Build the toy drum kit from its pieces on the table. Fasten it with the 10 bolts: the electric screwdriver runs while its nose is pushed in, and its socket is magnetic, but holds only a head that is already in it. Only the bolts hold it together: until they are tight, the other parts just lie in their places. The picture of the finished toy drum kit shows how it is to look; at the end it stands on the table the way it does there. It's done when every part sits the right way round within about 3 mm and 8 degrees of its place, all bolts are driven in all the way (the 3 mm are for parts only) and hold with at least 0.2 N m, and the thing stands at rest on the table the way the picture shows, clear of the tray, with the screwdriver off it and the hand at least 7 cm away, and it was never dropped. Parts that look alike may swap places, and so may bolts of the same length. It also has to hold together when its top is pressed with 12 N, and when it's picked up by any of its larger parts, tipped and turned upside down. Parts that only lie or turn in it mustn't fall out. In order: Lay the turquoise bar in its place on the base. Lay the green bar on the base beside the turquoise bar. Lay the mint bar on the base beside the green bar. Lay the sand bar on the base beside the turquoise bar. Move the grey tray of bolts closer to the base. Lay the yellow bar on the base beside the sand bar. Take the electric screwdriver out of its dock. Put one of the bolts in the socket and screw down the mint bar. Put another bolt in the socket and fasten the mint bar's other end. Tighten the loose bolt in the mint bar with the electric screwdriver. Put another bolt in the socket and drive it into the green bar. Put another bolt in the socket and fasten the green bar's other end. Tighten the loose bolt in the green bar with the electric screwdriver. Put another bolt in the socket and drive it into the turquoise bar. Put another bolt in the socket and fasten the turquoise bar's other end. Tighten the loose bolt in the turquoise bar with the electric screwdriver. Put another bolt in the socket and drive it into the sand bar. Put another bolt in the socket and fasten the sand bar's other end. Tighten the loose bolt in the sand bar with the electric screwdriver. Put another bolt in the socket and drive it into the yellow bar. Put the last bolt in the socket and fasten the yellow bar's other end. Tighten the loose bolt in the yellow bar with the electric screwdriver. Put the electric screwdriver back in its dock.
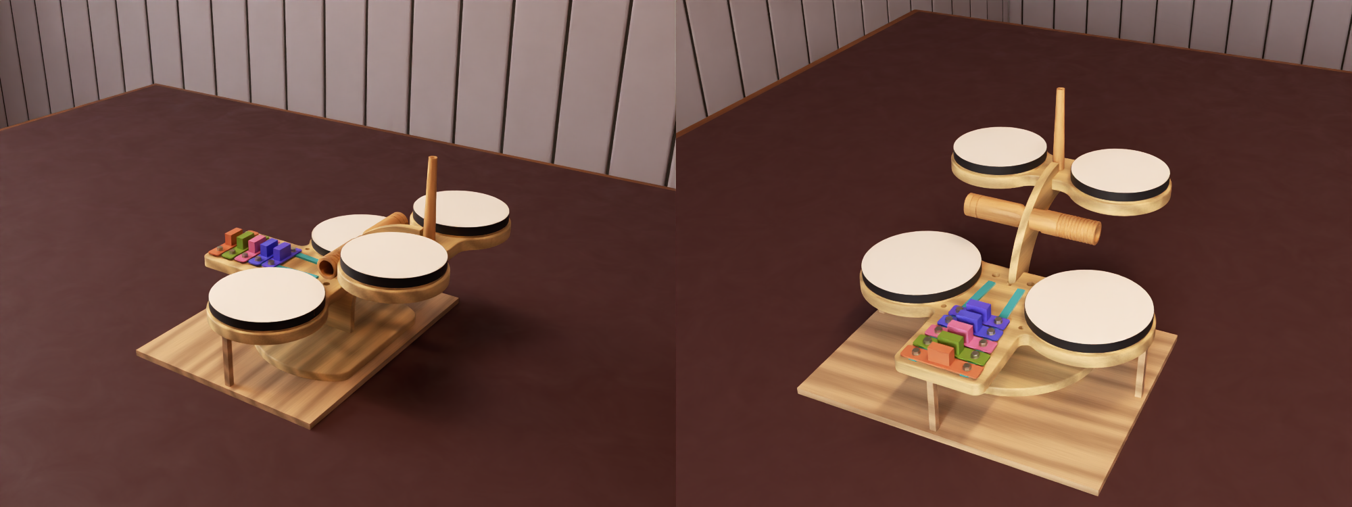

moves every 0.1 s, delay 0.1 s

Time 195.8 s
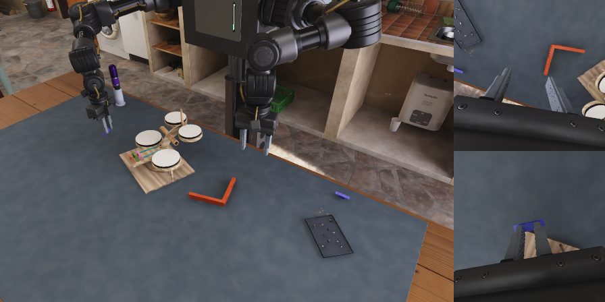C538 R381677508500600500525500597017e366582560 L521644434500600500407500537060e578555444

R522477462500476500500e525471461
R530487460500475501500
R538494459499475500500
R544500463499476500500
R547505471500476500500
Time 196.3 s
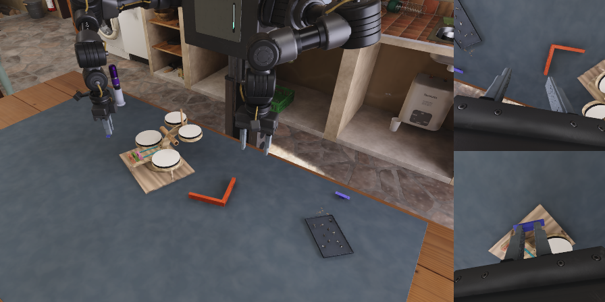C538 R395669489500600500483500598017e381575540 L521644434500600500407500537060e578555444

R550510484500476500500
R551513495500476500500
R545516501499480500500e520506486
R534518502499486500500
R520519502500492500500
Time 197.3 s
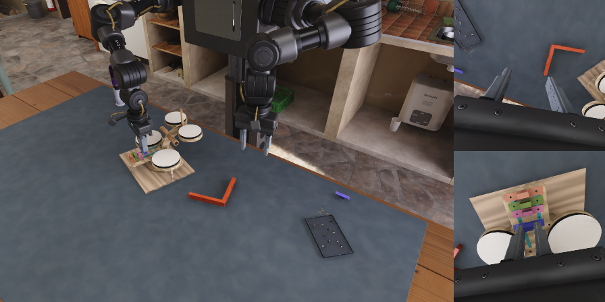C538 R423681483500600500442500582017e397582529 L521644434500600500407500537060e578554444

hold
hold
hold
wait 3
R499501500
R499505500
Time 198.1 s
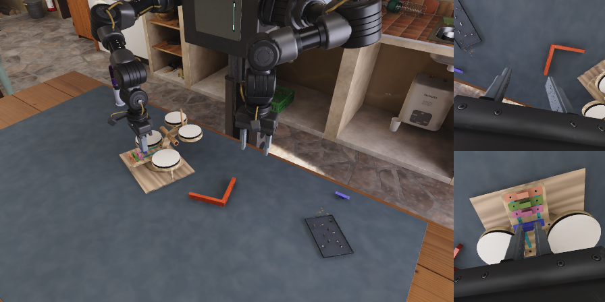C538 R423681483499600500442500582017e396582529 L521644434500600500407500537060e578554444

R498508500
R499509501
R499508501
R500507500
R500505500
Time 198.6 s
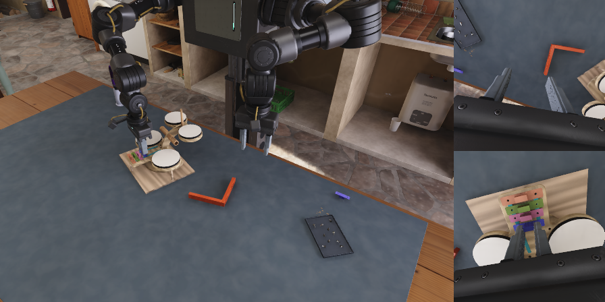C538 R422685483499600500442500582017e397585529 L521644434500600500407500537060e578554444

R500503500
hold
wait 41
R500501500500500500515 L501501499500500500503
R500501500500500500507 L507505496500498500500
R500499500 L516511491500496500510
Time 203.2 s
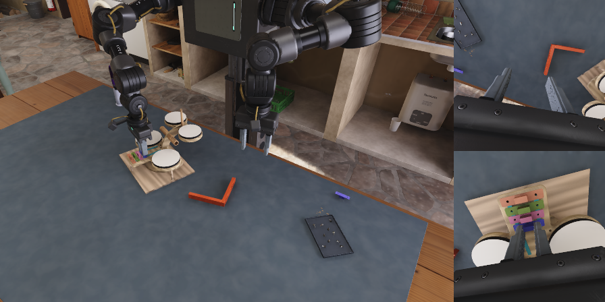C538 R422686483500600500442500582025e397585529 L521644433500600500407500537063e578555444

R500491501 L526520485500493500500
R499481503500500500497 L534526481500491500507
R491475510500501500500 L541531477500489500500
R481473520500503500508 L543532476500488500507
R470474530500505499500 L543532475499488500500
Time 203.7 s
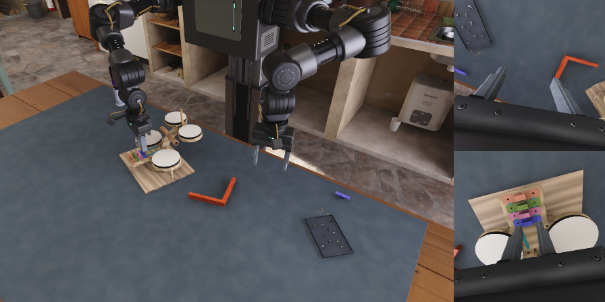C538 R420679486499600500443500582032e391579533 L537656424499600501403499523083e589563447

R464476536500505499504 L541531475499488500508
R460477540500505500500e459479538 L542531475499488500500
R461477540501506500505 L542532474499488500507
R462477540501506500500 L543532474499488500500e507518503
R464479541501506500504e468483545 L543533476499488500507
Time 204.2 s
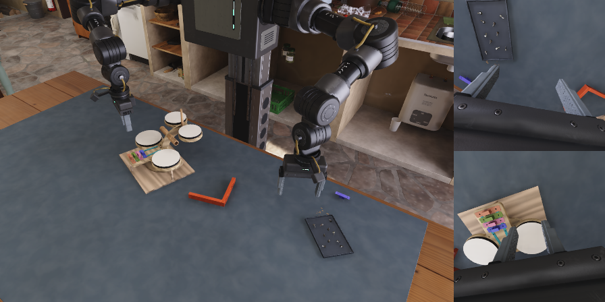C538 R402666504500600499451500587041e371569552 L558672412499600500400499502099e595572449

R463478541500506500500 L543530476499488500500
R462476541500506500505 L541528477499489500504
R461476541501505499500 L533526480499491500500
R461478541501505499505 L523527485500494499500
R462479539501506500500e484485549 L512524491500496499500
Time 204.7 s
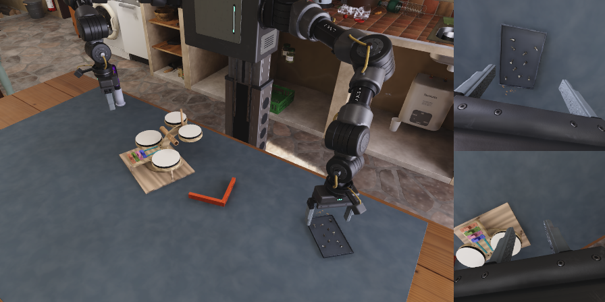C538 R383655525500600499460501592055e358561578 L578687401499600500401499484110e593582449

R462480538501506500503e489482547 L504521497
R465480536500505500500 L501512500
R469482534500504500500
R477484525500503500500e497491531
R484490518501503500500
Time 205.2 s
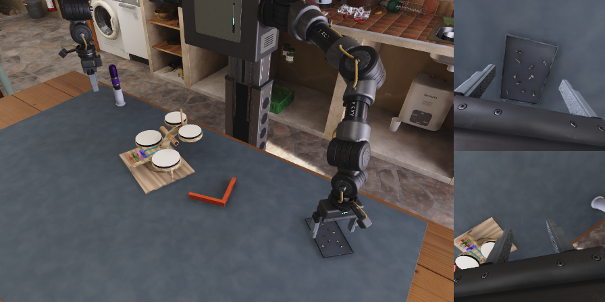C538 R365645542500600499468501595058e354555600 L580694399500600500402500482110e590586448

R491495508e501492508
R497499502501501500505
L500501499
hold
R500500501500500501497
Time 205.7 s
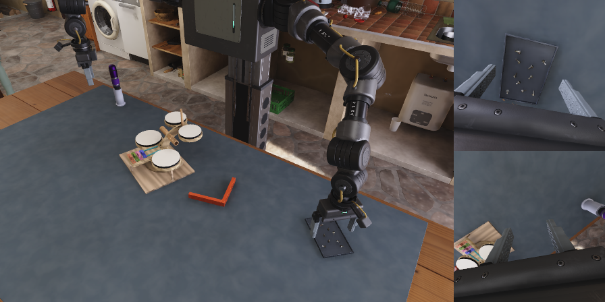C538 R362643546500600500470500595063e354553602 L580694399500600500402500482110e590586448

hold
R500500500
hold
hold
hold
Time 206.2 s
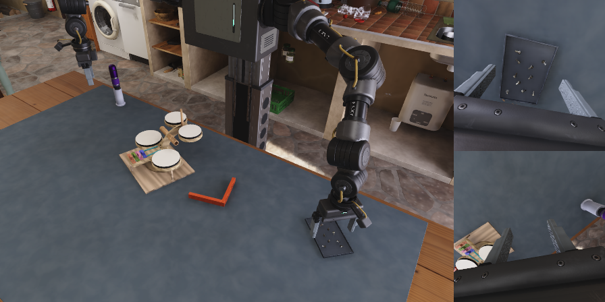C538 R362643546499600500470500596060e354553602 L580694399500600500402500482110e590586448

hold
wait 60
L500500501
L501505505
L502511510
L503515512
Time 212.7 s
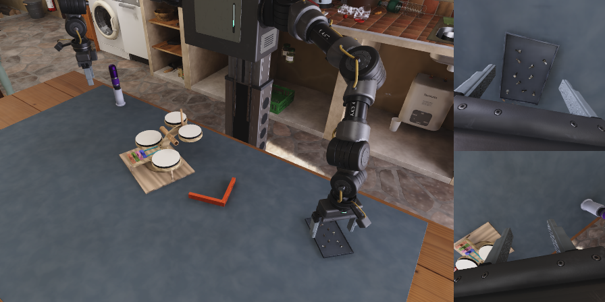C538 R362643546499600500470500595060e354553602 L580696401500600500402500482110e591587448

L503517510
L502517506
L501516503
L500510501
L500505500
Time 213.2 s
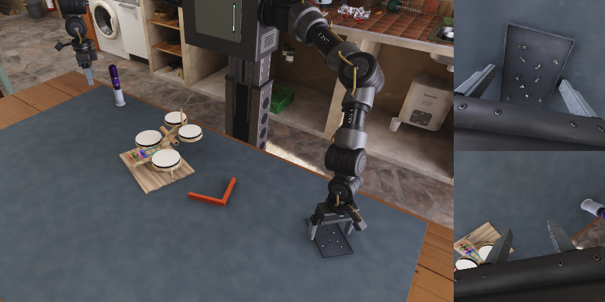C538 R362643546499600500470500595060e354553602 L581704404500600500402500482110e591591449

hold
L500500500500500500460
L500499501500500500460
L500500500500500500460
L500500500500500500460
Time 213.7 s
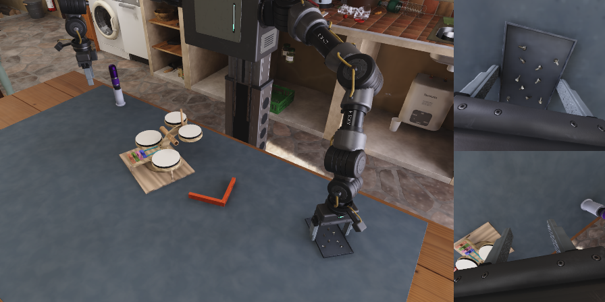C538 R362643546499600500470500595060e354553602 L581704404500600500402500482096e590592449

L501500500500500500490
L501500500500500500490
L501500500500500500490
hold
hold
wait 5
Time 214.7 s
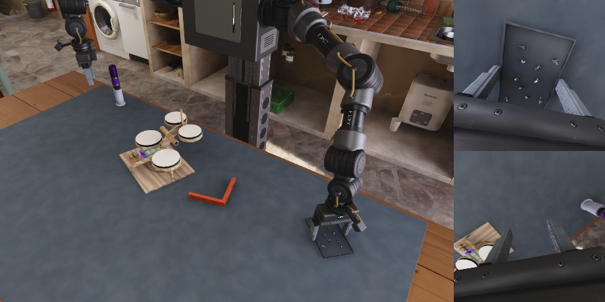C538 R362643546499600500470500595060e354553602 L581704404500600500402500482096e590592449

hold
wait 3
L500496500
L499487500
L494478504
L485472513499499500500
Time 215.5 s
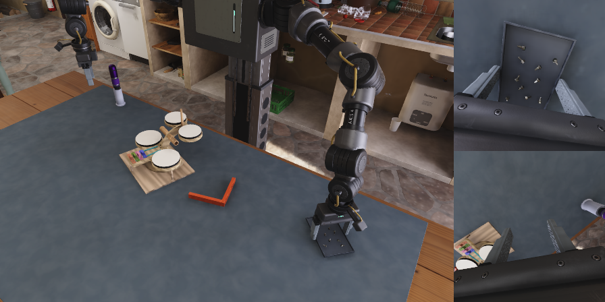C538 R363643545499600500470500595060e354553602 L580701404500600500402500482096e593589450

L474476525499498500500
L464483534500497501500e511487504
L459489539501497501500
L458492540501497501500
L459493541500497500500
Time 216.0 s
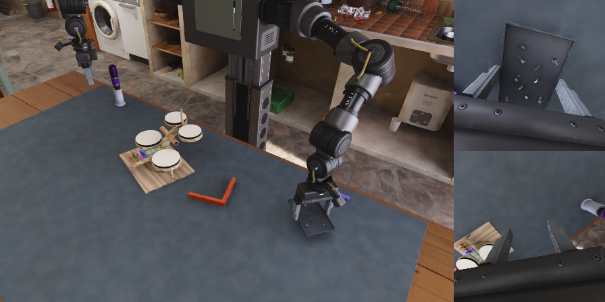C538 R363643545500600500470500595060e354552602 L564694420500600499403500477096e598583452

L458491541500497500500e492499495
L457490541501497500500
L458491541501497500500
L458491540500497501500
L458492541500497501500e473504489
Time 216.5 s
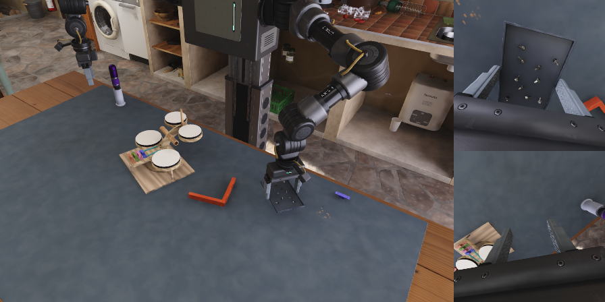C538 R362643546499600500470500596060e354553602 L545691438500600499404500471096e593584449

L459492540501497500500
L458491539501497500500
L457491540
L457492541500498500500e451507490
L458492541500497500500
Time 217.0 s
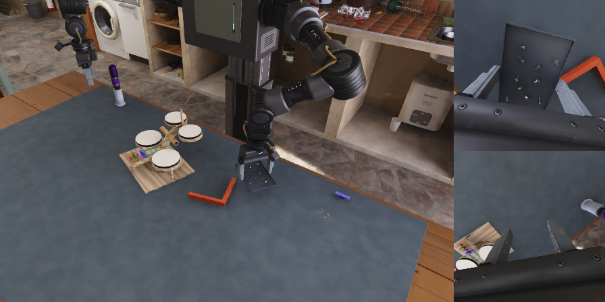C538 R362643546499600500470500595060e354553602 L521688460500600499406500466096e571588442

L458492539500497500500e442505494
L459492539501497500500
L461492535501497500500
L467493530
L477494523500499500500e463501504
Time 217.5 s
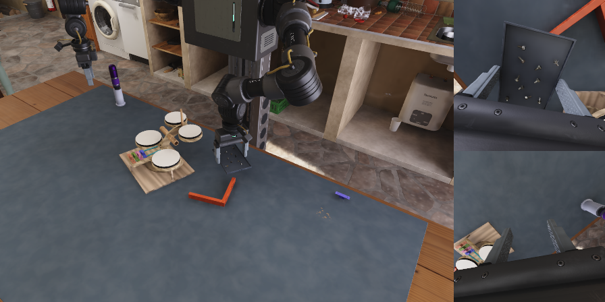C538 R362643546499600500470500595060e354553602 L503686477500600500408500461096e548591441

L486495515500499501500
L494496507
hold
hold
hold
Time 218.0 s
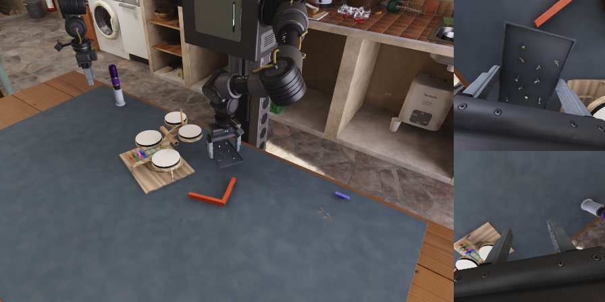C538 R362643546499600500470500595060e354553602 L498685482499600500408499460096e538592443

hold
B500500501
R501500498500499500500 L502497500500499500500 B500500509
R504500488500497500500 L509497499500498500500 B500500525
R509499474500495500500 L519497498500495500500 B500500544
